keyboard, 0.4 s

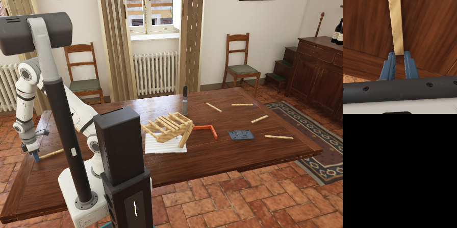R -755 858 976, 0 100 0, 63 0 -78, 15. Base. Camera 874, 0 50 86, 100 0 0

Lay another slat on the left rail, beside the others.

> r2 s1 z13
